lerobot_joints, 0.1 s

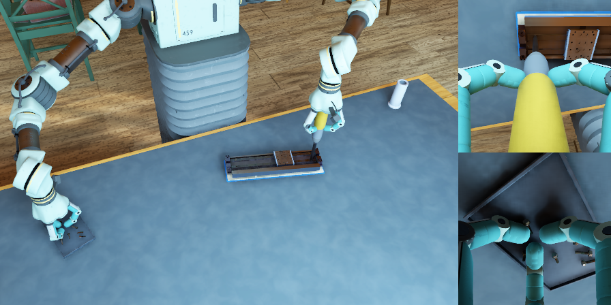R joints 46 62 -50 67 -138 99 105, 471 -558 2, 0 0 -100, 72 70 1, 12, tips 0 -14 132, 12 7 132, -12 7 132. L joints 110 40 -121 100 -101 81 -44, 511 232 165, 1 -1 -100, 26 -97 2, 24, tips 0 23 132, 16 -9 132, -17 -8 132. Torso joints 342. Base. Camera 1218 -331 986, -63 24 -73, 36 93 0
{"right_j1.pos": 46.1, "right_j2.pos": 61.5, "right_j3.pos": -49.9, "right_j4.pos": 66.9, "right_j5.pos": -137.9, "right_j6.pos": 98.9, "right_j7.pos": 104.8, "right_grip.pos": 8, "right_thumb_x.pos": 0.0, "right_thumb_y.pos": -14.2, "right_thumb_z.pos": 131.8, "right_index_x.pos": 11.8, "right_index_y.pos": 7.4, "right_index_z.pos": 131.9, "right_middle_x.pos": -12.0, "right_middle_y.pos": 7.0, "right_middle_z.pos": 131.9, "left_j1.pos": 109.7, "left_j2.pos": 39.8, "left_j3.pos": -121.2, "left_j4.pos": 99.8, "left_j5.pos": -101.0, "left_j6.pos": 81.3, "left_j7.pos": -44.5, "left_grip.pos": 17, "left_thumb_x.pos": 0.0, "left_thumb_y.pos": 22.7, "left_thumb_z.pos": 131.9, "left_index_x.pos": 16.2, "left_index_y.pos": -8.9, "left_index_z.pos": 132.1, "left_middle_x.pos": -16.6, "left_middle_y.pos": -8.3, "left_middle_z.pos": 132.0, "t1.pos": 342.3, "forward.pos": 0.0, "left.pos": 0.0, "turn_left.pos": 0.0}

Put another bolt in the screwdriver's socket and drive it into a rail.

{"right_j1.pos": 46.0, "right_j2.pos": 61.2, "right_j3.pos": -50.0, "right_j4.pos": 66.4, "right_j5.pos": -138.0, "right_j6.pos": 98.7, "right_j7.pos": 104.7, "right_grip.pos": 3, "right_thumb_x.pos": 0.0, "right_thumb_y.pos": -10.7, "right_thumb_z.pos": 132.4, "right_index_x.pos": 9.5, "right_index_y.pos": 5.3, "right_index_z.pos": 132.4, "right_middle_x.pos": -8.4, "right_middle_y.pos": 4.8, "right_middle_z.pos": 132.5, "left_j1.pos": 109.1, "left_j2.pos": 39.7, "left_j3.pos": -121.3, "left_j4.pos": 99.7, "left_j5.pos": -101.2, "left_j6.pos": 80.8, "left_j7.pos": -44.3, "left_grip.pos": 6, "left_thumb_x.pos": 1.0, "left_thumb_y.pos": 7.6, "left_thumb_z.pos": 121.1, "left_index_x.pos": -3.9, "left_index_y.pos": 5.1, "left_index_z.pos": 114.1, "left_middle_x.pos": -1.4, "left_middle_y.pos": 0.5, "left_middle_z.pos": 120.1, "t1.pos": 342.1, "forward.pos": 0.0, "left.pos": -0.1, "turn_left.pos": 0.0}
